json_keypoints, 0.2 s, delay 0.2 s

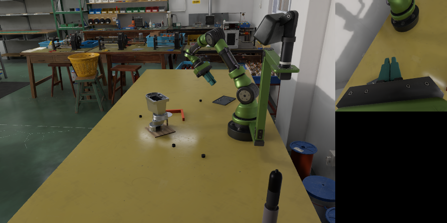R 164 -267 186, -63 34 -70, 69 66 -30, 6. Camera 173 1244 648, 16 -91 -39, -99 -16 -4
{"arm": {"points": [238.7, -307.0, 270.4, 154.7, -275.1, 189.9, 172.7, -257.9, 182.2]}}

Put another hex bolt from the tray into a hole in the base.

{"arm": {"points": [289.5, -212.1, 282.9, 187.7, -215.5, 218.6, 192.8, -196.7, 212.8]}}
